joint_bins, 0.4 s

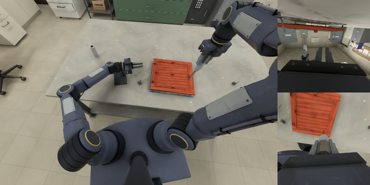R joints -35 5 -58 94 -14 76 -19, 373 -404 269, 1 0 -100, -2 -100 0, 34. L joints 28 97 66 70 -2 45 75, 560 -113 93, -2 -100 0, 100 -2 0, 11. Torso joints 456. Base. Camera 36 -11 689, 45 -7 -89, -16 -99 0

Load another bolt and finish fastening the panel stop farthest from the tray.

143 129 122 139 131 110 109 2 128 128 128 128 128 128 128 25 128 128 128 128
